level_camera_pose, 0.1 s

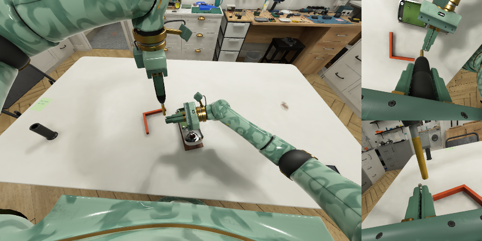R -51 411 287, -98 17 -10, -10 0 99, 3. L -66 249 297, -1 100 0, 22 0 -98, 30. Base. Camera 1310, 0 82 57, 100 0 0
R487603322402517490490500599003 L484562324499600500522500402030 B500500500

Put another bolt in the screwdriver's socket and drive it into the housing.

R487603322402517490490500599005 L484562324499600500522500402015
